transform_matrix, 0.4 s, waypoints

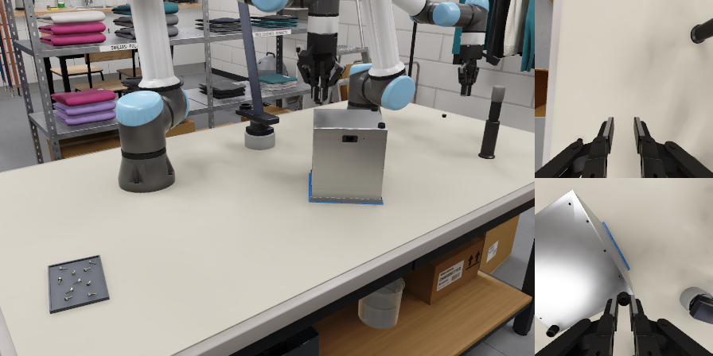R 309 -28 238, -1 -1 -100, -94 -34 1, 15. L 289 686 144, 11 -11 -99, 17 -98 13, 28. Camera 1220 -866 521, -74 54 -39, 59 81 0
right matrix: 0.338 -0.941 -0.012 0.309 -0.941 -0.338 -0.009 -0.028 0.004 0.014 -1.000 0.238; gripper: 0.015
left matrix: 0.980 0.170 0.107 0.289 0.182 -0.977 -0.115 0.686 0.085 0.132 -0.988 0.144; gripper: 0.028

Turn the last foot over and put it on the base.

right matrix: 0.337 -0.942 -0.012 0.309 -0.942 -0.337 -0.009 -0.028 0.004 0.014 -1.000 0.238; gripper: 0.010
left matrix: 0.985 0.174 0.005 0.169 0.174 -0.985 -0.004 0.758 0.005 0.005 -1.000 0.071
